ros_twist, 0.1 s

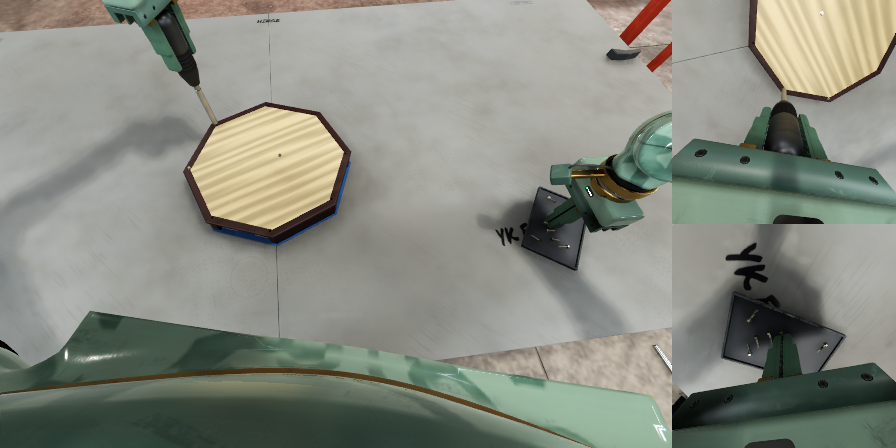R 457 -370 15, 0 0 -100, 97 23 0, 2. L 579 322 196, 0 0 -100, -99 16 0, 36. Base. Camera 170 8 489, 43 6 -90, 14 -99 0

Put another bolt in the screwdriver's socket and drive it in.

right_twist: {linear: {x: 0.000, y: 0.000, z: 0.000}, angular: {x: 0.00, y: 0.00, z: 0.00}}
right_gripper: {position: 0.000}
left_twist: {linear: {x: 0.000, y: 0.000, z: 0.000}, angular: {x: 0.00, y: 0.00, z: 0.00}}
left_gripper: {position: 0.014}
cmd_vel: {linear: {x: 0.000, y: 0.000}, angular: {z: 0.00}}
